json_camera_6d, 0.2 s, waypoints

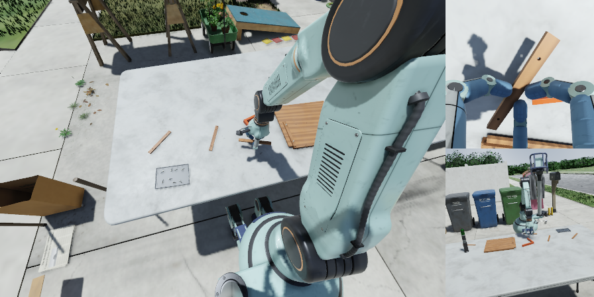R 151 -37 706, 2 47 88, 15 -87 46, 17, tips 0 -19 132, 13 8 131, -13 9 131. Base. Head -14 62. Camera 650, 0 -47 -88
{"arm": {"position": [0.151, -0.037, 0.706], "rotation": [-0.988, -0.128, 0.086, 0.153, -0.875, 0.460], "gripper": 0.017, "thumb": [0.000, -0.019, 0.132], "index": [0.013, 0.008, 0.131], "middle": [-0.013, 0.009, 0.131]}, "base": [0.000, 0.000, 0.000], "head": [-0.245, 1.081]}

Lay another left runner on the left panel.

{"arm": {"position": [0.216, -0.050, 0.713], "rotation": [-0.931, -0.314, 0.187, 0.365, -0.827, 0.427], "gripper": 0.015, "thumb": [0.000, -0.017, 0.131], "index": [0.013, 0.006, 0.131], "middle": [-0.014, 0.006, 0.131]}, "base": [-0.001, 0.000, 0.000], "head": [-0.247, 1.079]}
